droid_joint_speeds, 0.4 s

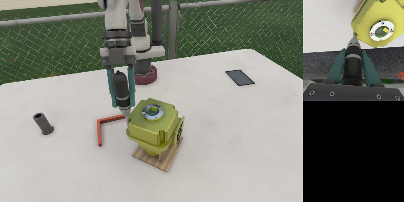R joints 15 25 83 -12 53 -18, 519 -132 269, 43 -8 -90, 21 98 1, 36. Camera 866 -125 561, -74 15 -65, 22 97 -4

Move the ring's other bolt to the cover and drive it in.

[0.00, 0.00, 0.01, 0.00, -0.01, 0.00, 1.00]
